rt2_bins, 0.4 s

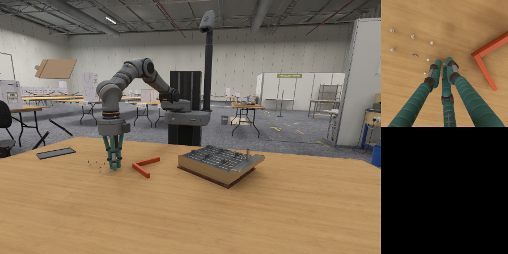R 663 -128 779, 0 1 -100, -86 51 1, 15. Base. Camera 1297 303 1086, -97 -18 -19, -19 98 2

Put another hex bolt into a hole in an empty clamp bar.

0 128 128 127 128 128 128 225 128 128 128
